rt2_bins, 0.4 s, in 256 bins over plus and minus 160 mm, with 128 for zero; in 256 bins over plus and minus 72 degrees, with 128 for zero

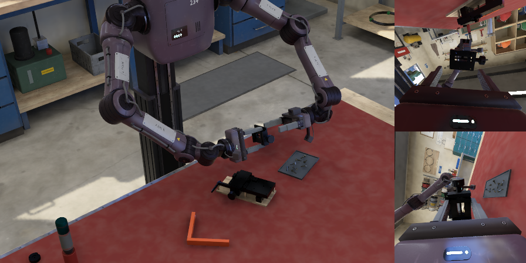R 433 78 154, 15 99 -5, 34 -10 -93, 51. L 424 156 160, -16 -99 4, 92 -14 36, 87. Base. Camera 1617 -1002 1263, -68 47 -56, 59 80 -5

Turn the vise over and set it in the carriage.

0 152 113 125 102 158 119 161 128 128 128 128 128 128 54 128 128 128
